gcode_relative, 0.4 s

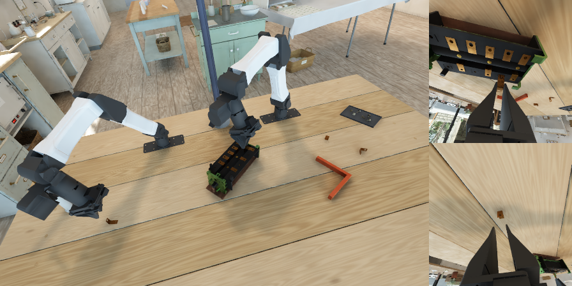R 402 -525 72, 8 30 -95, -97 25 0, 22. L 297 25 112, 37 28 -89, -62 78 -1, 13. Camera 820 -148 682, -70 9 -70, 23 97 -11

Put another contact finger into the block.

T1 G91 G1 X-0.2 Y-5.6 Z-6.4 A-0.1 B-0.1 C1.2 S22.2
T2 G91 G1 X0.0 Y0.0 Z0.0 A0.0 B0.0 C0.0 S12.0
